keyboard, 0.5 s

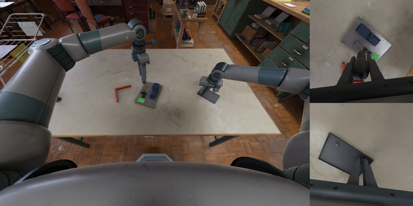R 369 627 508, 5 98 20, -96 0 26, 10. L -78 465 520, 0 100 -1, 48 0 -88, 34. Base. Head -1 56. Camera 645, 0 84 55, 100 0 0

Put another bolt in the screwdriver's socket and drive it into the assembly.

R> r1 x3 L> f3 x10
